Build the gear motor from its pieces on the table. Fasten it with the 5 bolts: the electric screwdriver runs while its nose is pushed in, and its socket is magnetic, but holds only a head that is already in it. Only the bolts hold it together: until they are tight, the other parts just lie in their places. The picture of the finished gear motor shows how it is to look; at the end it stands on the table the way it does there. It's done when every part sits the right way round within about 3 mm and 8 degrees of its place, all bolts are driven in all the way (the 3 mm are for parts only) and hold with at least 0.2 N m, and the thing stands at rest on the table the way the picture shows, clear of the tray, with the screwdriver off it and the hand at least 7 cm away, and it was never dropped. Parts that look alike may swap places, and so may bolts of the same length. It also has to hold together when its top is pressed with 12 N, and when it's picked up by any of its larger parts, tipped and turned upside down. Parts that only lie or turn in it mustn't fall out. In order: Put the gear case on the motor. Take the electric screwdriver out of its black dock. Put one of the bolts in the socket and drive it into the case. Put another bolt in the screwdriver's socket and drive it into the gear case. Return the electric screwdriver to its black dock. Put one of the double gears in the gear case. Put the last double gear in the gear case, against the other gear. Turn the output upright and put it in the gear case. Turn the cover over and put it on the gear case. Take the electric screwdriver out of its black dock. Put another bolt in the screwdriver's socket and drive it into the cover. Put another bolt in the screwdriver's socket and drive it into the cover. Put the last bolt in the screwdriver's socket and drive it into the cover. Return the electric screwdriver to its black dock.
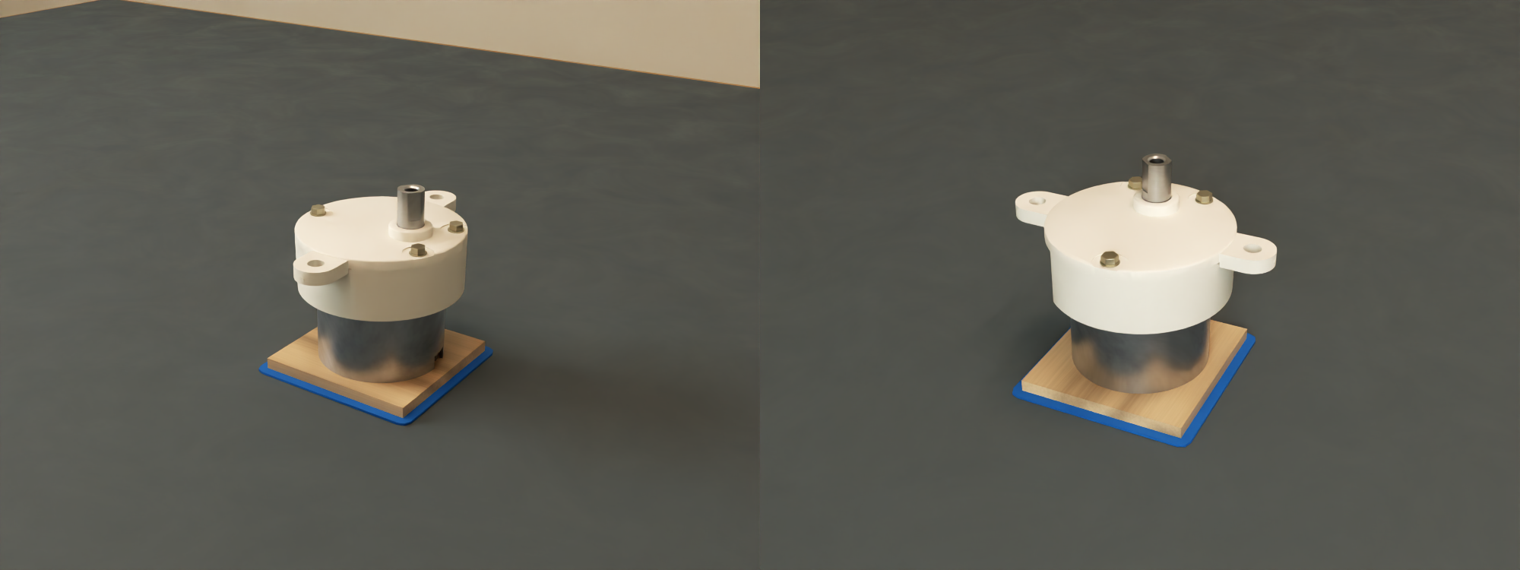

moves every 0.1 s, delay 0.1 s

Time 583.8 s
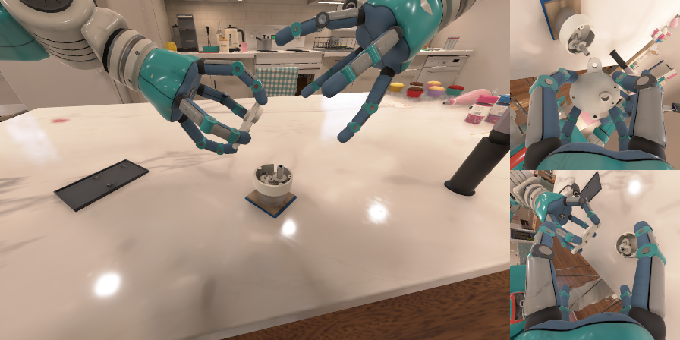C537 R521511317424564493564573474126t500427623i573500623m500573623r427500623e625480285 L497522315584554498503498600066t500540623i540500623m500460623r460500623e388488280 E495535

R512490502497505481500 L508500502518514515500i485498497m498516497r516498497
R511491502498504481500 L507500502517515515500i485498497m498516497r516498497
R511490503498504481500 L507500503517516515500i485498497m498516497r516498497
R510490502498505481500 L507501503516517515500i485498497m498516497r516498497
R511491501499506481500t500501500i499500500m500499500r501500500 L508501501514517515500i485498497m498516497r516498497
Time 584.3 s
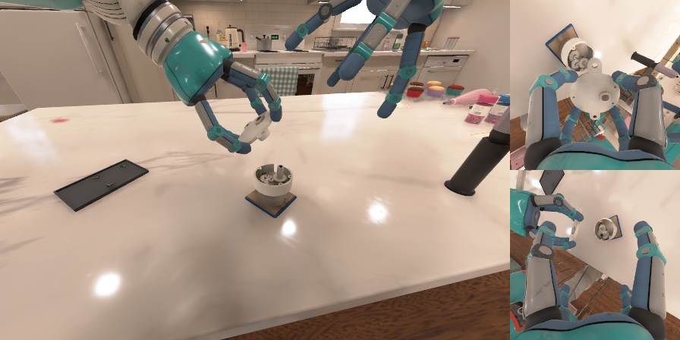C537 R528507319450587496582545465126t500427623i573500623m500573623r427500623e621466290 L500524317566575499535471589066t500540623i540500623m500460623r460500623e398476288 E495535

R512491502500506481500 L508500501513518515500i485498497m498516497r516498497
R513490502500505482500t500501500i499500500r501500500 L507500502512519515500i485498497m498516497r516498497
R517489502500505482500t500504501i494500502m500494502r506500502 L507502502511519515500i485498497m498516497r516498497
R523489503500506481500t500508503i488500504m500487504r513500504 L508502502511520515500i485498497m498516497r516498497
R533488504500506483500t500511503i483500504m500483504r517500504 L508502502509521515500i485498497m498516497r516498497
